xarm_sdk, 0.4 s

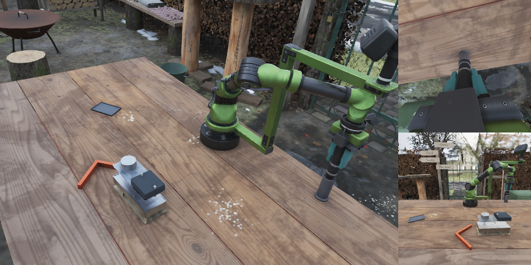R -80 449 163, -1 -1 -100, 0 -100 1, 33. Camera 760 763 756, -53 -63 -56, -79 60 7
arm.set_servo_cartesian([-80.3, 449.1, 162.7, 179.3, 0.8, -0.2])
arm.set_gripper_position(296)

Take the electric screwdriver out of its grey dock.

arm.set_servo_cartesian([-76.4, 449.2, 167.6, 179.8, 1.9, -0.2])
arm.set_gripper_position(205)
